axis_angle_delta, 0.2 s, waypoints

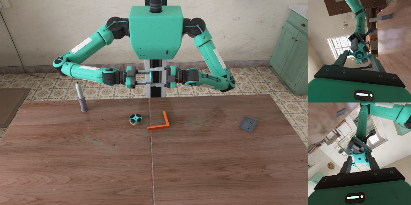R 473 -35 328, 1 100 0, -91 0 42, 48. L 473 -19 328, 2 -100 0, 34 1 -94, 71. Base. Camera 1443 -4 989, -76 -1 -65, 0 100 0

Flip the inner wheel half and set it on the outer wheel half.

right position: -0.1 -3.1 0.0; rotation: -0.99 -0.11 -0.06 0.8
left position: 0.0 2.0 -0.1; rotation: 0.84 -0.54 -0.04 4.4; gripper: 6.0
base: 0.0 0.1 0.0
